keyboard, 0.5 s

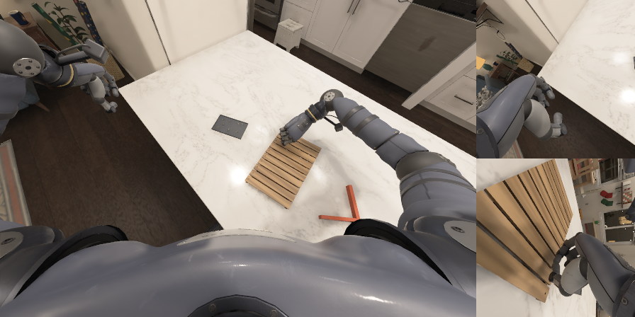R 193 569 396, -41 87 29, -58 0 -81, 0, tips 18 41 106, 19 53 107, 7 45 63, -10 43 56, -22 42 51. L -341 322 347, 0 100 0, 23 0 -97, 18, tips 17 -24 106, 17 -70 108, 6 -44 74, -10 -40 66, -22 -39 59. Base. Camera 595, 0 89 47, 100 0 0

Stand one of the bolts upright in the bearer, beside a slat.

R> d1 f4 L> x1
